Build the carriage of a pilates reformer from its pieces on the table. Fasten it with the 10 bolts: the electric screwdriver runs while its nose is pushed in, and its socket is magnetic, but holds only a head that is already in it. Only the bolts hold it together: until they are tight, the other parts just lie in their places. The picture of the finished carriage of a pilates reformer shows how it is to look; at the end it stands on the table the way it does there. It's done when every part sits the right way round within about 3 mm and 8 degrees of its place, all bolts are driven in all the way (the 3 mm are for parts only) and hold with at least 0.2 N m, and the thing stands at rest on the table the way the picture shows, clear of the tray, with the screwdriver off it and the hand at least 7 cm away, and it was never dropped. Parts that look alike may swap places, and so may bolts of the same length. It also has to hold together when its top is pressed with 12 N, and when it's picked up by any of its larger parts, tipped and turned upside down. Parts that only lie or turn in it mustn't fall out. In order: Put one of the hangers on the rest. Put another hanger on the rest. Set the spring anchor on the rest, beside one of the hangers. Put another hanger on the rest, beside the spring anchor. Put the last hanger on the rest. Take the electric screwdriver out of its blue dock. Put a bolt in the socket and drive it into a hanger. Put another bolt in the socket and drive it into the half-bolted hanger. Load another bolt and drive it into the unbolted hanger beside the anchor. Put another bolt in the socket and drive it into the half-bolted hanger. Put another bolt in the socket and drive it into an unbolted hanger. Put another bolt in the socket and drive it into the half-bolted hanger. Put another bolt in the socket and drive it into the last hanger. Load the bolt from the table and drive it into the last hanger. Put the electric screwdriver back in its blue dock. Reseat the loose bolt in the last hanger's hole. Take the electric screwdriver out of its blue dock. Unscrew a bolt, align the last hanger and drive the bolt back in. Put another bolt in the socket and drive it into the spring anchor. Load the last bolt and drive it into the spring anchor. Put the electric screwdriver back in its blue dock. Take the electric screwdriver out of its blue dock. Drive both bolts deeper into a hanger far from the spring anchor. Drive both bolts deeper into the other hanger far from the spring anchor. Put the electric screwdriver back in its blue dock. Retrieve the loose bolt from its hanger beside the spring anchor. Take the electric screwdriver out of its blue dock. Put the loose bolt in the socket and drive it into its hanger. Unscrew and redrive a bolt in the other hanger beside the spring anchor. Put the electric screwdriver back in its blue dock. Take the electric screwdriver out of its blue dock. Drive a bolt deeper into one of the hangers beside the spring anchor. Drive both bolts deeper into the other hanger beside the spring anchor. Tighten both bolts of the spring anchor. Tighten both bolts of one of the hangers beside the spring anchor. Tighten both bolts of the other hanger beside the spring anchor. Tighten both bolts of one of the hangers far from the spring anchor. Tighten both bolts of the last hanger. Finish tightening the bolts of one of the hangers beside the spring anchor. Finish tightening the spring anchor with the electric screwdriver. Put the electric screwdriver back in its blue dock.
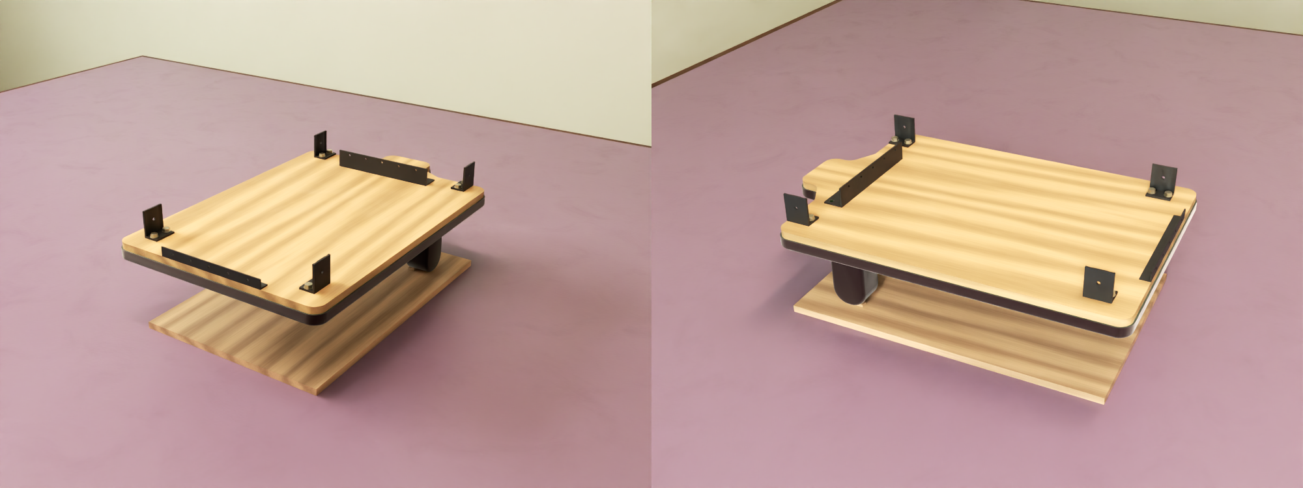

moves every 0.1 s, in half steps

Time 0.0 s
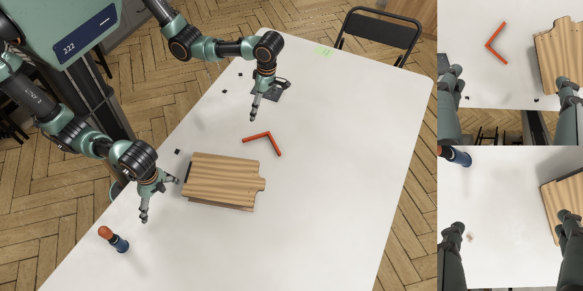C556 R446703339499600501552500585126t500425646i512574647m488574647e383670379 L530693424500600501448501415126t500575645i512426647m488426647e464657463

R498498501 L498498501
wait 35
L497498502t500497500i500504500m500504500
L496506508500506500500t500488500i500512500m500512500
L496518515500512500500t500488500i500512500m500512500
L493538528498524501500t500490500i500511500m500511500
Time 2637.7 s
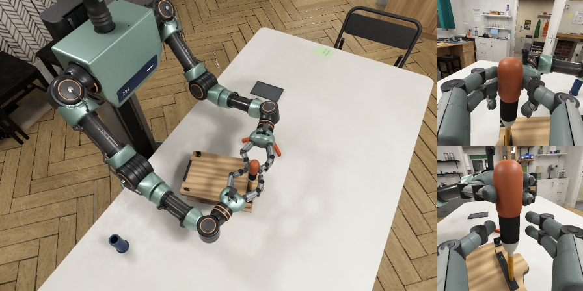C556 R519721367561501579579501439043t500470645i512529646m488530647e419711369 L520709369470502405405497530027t500522645i512478646m488478646e473716472

R498494504 L497488502
R496492505 L497488502
R498492504 L497494502
R497492502500504500500 L498494501500502500500
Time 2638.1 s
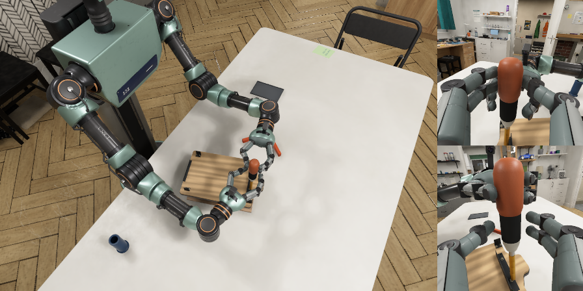C556 R519720368562501579579501438043t500470645i512530646m488530647e419712369 L520708369470502405405497530027t500522645i512478646m488478646e473716472

R497492502500506500500 L498492501500506500500
R495492504500508500500 L500490503500508500500
R497490502500508500500 L500490503500508500500
L500492503500506500500
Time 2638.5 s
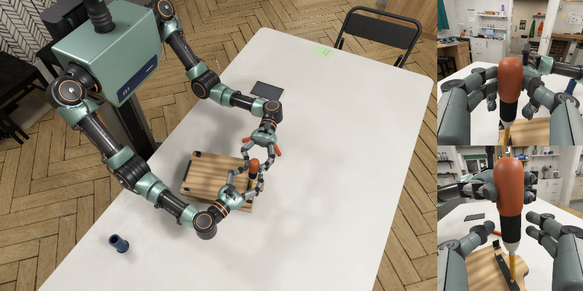C556 R518719367566501575575502434044t500470645i512530646m488530647e416715370 L520707369465502406406497535027t500522645i512478646m488478646e476714471

R497494502502502499500
R497498502
hold
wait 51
R499496506 L498496504
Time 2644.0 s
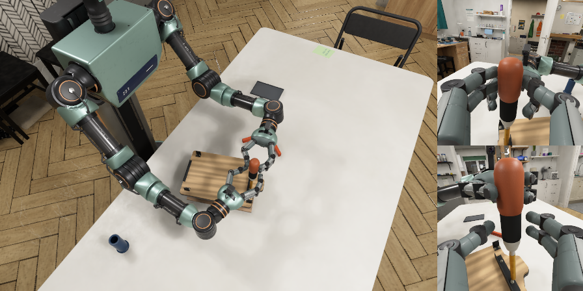C556 R518719367566500575575502434044t500470645i512530646m488530647e415715370 L520707369464502407407497535027t500522645i512478646m488478646e477713471

R500498510 L498496511
R501498519498502501500 L500498520
R503498528 L503498528
R505496534 L505498534
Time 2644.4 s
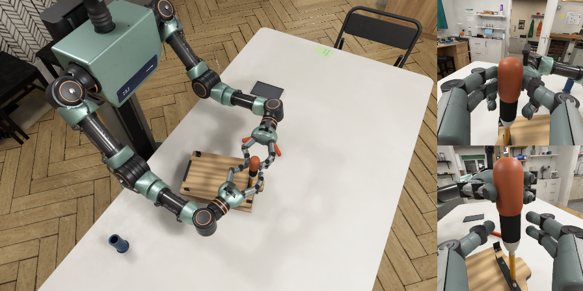C556 R519719370567501575575502433044t500470645i512530646m488530647e415717373 L521707372465502407407497535027t500522645i512478646m488478646e477714473

R505498534 L505496534
R505498534 L505498534
R505498534 L504498532
R505500534 L504500532
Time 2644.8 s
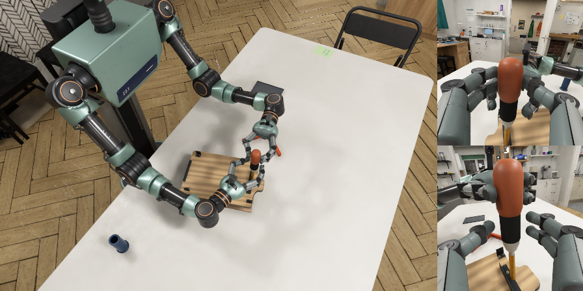C556 R520719377567501575575502433044t500470645i512530646m488530647e415720377 L522707379465502407407497535027t500522645i512478646m488478646e477717477

R503502528 L501500529
R501500519 L501500522
R498500511
L498498504
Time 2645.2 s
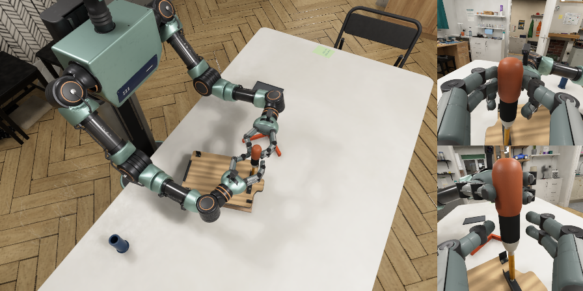C556 R521720381567501575574502433044t500470645i512530646m488530647e415721380 L523708383465502407407497535027t500522645i512478646m488478646e477718480

R497500502 L497500502
R497502502 L497502502
R497504502 L498502501
R497504502t500504500i500495500m500494499 L498502501
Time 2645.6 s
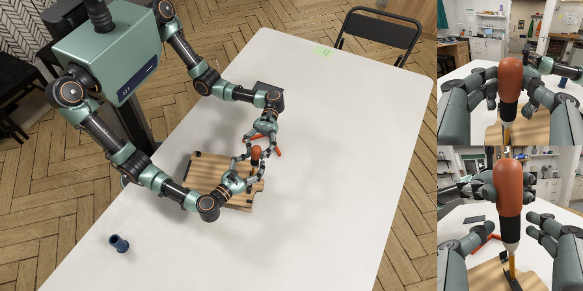C556 R521721381567501575575502433044t500470645i512530646m488530647e414721380 L523709383464502407407497535027t500522645i512478646m488478646e477718480

R497504502 L498500501
Rm500495500 L497500502
Rt500504500i500495500m500496500
Rt500504500i500495500m500496500
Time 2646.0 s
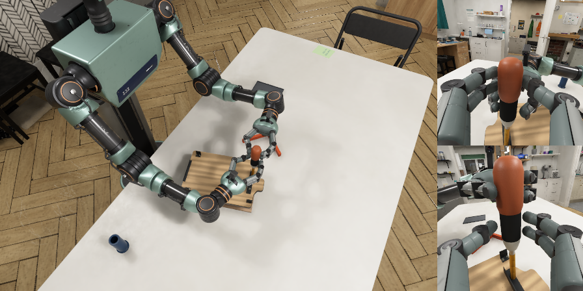C556 R521721381567501575575502433034t500474645i512525646m488525646e414721380 L523709383464501407407497535027t500522645i512478646m488478646e477719480

Rm500495500
Rt500504500i500499500m500496500
Rt500504500i500501500m500501500
Rm500501500
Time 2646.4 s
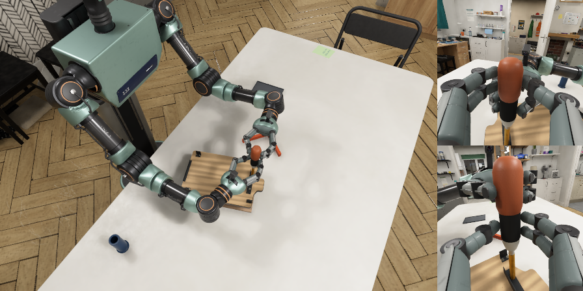C556 R521721381567501575575502433027t500478645i512523647m488522647e414721380 L523709383464501407407497535027t500522645i512478646m488478646e477719480

Rt500508498i500491498m500492498
Rt500520491i500481493m500480493
Rt500531483i500473489m500472488
hold
